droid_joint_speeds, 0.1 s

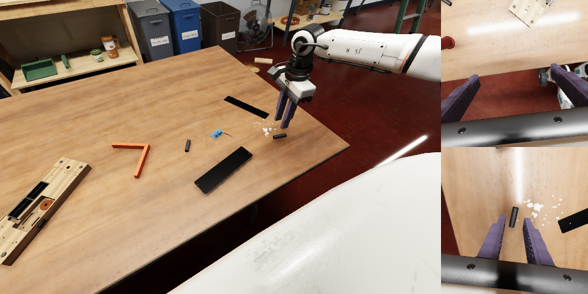R joints 86 71 -95 86 -90 82 -63, 461 -466 88, -1 1 -100, 98 -20 -1, 32. L joints 107 79 -85 105 -81 110 28, 385 427 274, 0 0 -100, 0 -100 0, 128. Torso joints 336. Base. Head -30 50. Camera 136 -39 540, 56 -32 -77, -50 -87 0

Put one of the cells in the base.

[-0.22, -0.06, -0.07, -0.11, -0.12, -0.27, 0.09, 0.75, 0.00, 0.00, 0.00, 0.00, 0.00, 0.00, 0.00, 0.00, 0.000, 0.000, 0.000, 0.00, 0.00, 0.00]
